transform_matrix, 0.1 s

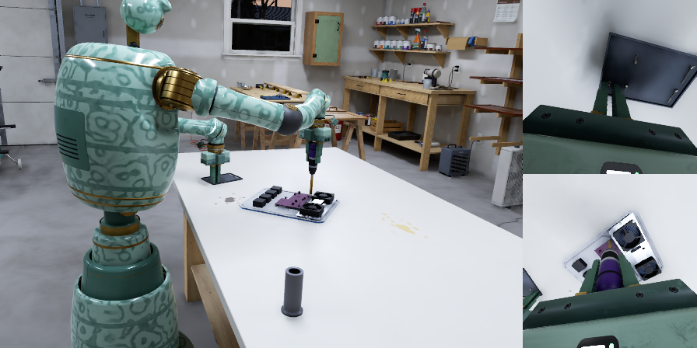R 595 -335 158, 0 0 -100, -7 -100 0, 32. L 463 46 15, 0 0 -100, 98 -18 0, 9. Base. Camera -716 -1223 557, 72 63 -28, 66 -75 4
right matrix: 0.998 -0.067 -0.001 0.595 -0.067 -0.998 0.000 -0.335 -0.001 0.000 -1.000 0.158; gripper: 0.032
left matrix: 0.177 0.984 -0.005 0.463 0.984 -0.177 -0.002 0.046 -0.003 -0.005 -1.000 0.015; gripper: 0.009
base: 0.000 0.000 0.000

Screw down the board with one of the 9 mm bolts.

right matrix: 0.998 -0.067 0.002 0.595 -0.067 -0.998 0.000 -0.335 0.002 -0.001 -1.000 0.154; gripper: 0.000
left matrix: 0.177 0.984 -0.007 0.463 0.984 -0.177 -0.001 0.046 -0.003 -0.006 -1.000 0.014; gripper: 0.010
